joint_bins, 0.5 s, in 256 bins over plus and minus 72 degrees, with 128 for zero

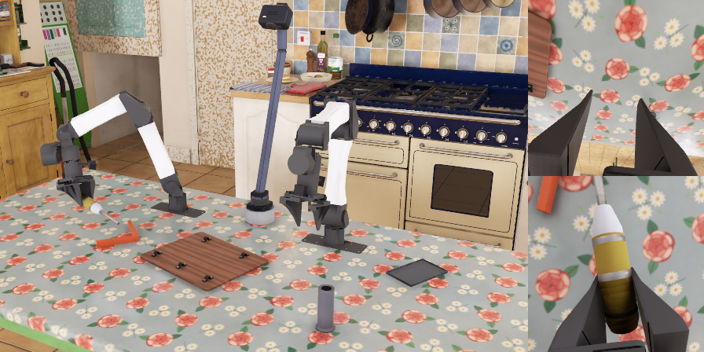R joints -50 19 97 70 69 47, 322 -475 845, 22 30 -93, 97 -17 17, 36. L joints -5 -13 108 70 88 -5, 290 320 914, 26 0 -97, 0 100 0, 56. Camera 1764 1012 1600, -83 -47 -32, -49 87 -1

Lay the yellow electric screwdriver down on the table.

108 138 136 126 122 140 87 128 128 128 128 128 128 190
